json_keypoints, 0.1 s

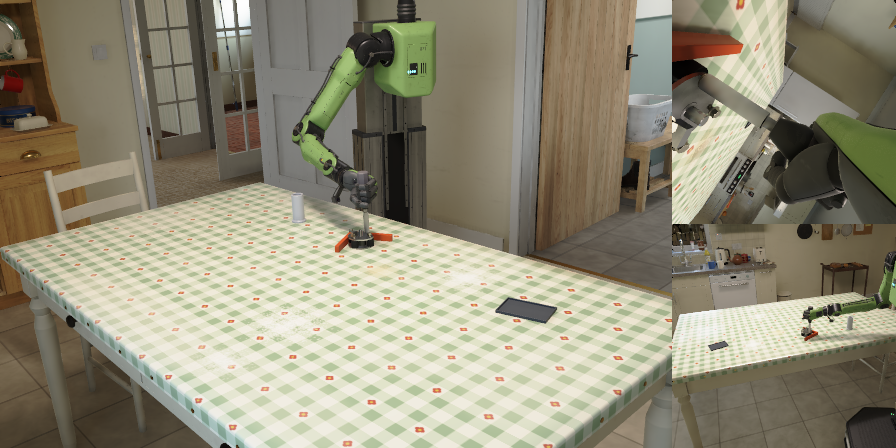R 541 -396 144, 84 -54 -9, 54 84 -4, 0, tips 35 63 103, 20 37 69, 5 36 69, -9 32 64. Base. Camera 2227 -1073 686, -89 32 -32, 35 93 -5
{"arm": {"points": [440.7, -331.6, 154.8, 535.9, -404.6, 144.3, 546.6, -387.7, 143.5], "thumb": [35.2, 63.3, 102.5], "index": [19.7, 36.5, 69.4], "middle": [5.4, 35.6, 68.8], "ring": [-9.0, 32.1, 64.1]}, "base": [0.0, 0.0, 0.000]}

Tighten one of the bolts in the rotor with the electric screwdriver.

{"arm": {"points": [441.0, -332.4, 152.9, 535.8, -405.9, 142.4, 546.6, -389.1, 141.2], "thumb": [34.6, 64.9, 101.5], "index": [21.7, 45.5, 55.4], "middle": [6.0, 42.7, 58.0], "ring": [-9.4, 40.3, 52.3]}}
